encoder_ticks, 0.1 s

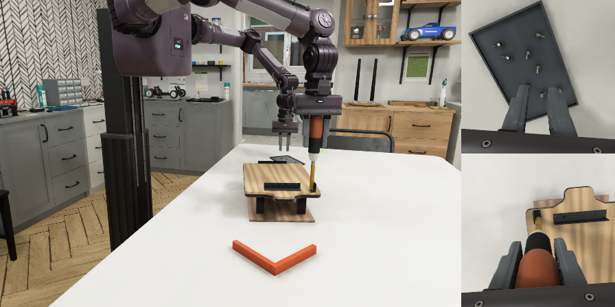R joints 101 26 -125 63 -67 21 23, 611 -253 214, 1 -1 -100, -96 -26 0, 35. L joints 85 50 -124 86 -52 -1 -135, 467 325 58, 0 0 -100, -99 -15 0, 20. Torso joints 810. Base. Camera 633 -1108 395, -27 93 -25, 96 28 1
3196,2346,624,2762,1290,2292,2309,35,3010,2620,641,3025,1458,2036,512,20,810,0,0,2048

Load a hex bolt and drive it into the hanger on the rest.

3187,2344,623,2756,1296,2292,2307,0,3010,2618,641,3023,1458,2037,512,20,809,0,0,2048
